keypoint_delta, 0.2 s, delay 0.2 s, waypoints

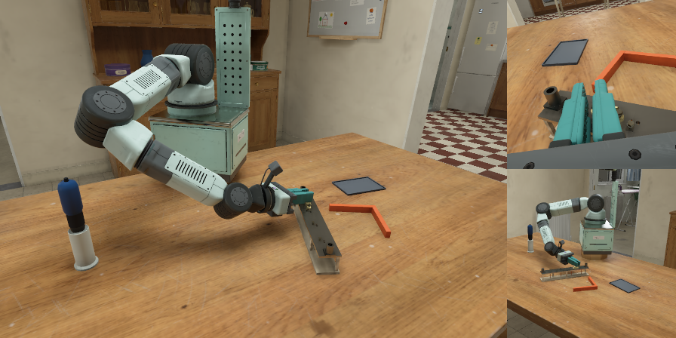R 147 398 744, 85 18 49, 50 -2 -86, 10. Camera 472, 1 40 92, 100 -2 0

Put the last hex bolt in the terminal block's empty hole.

R495479500480503535520501465
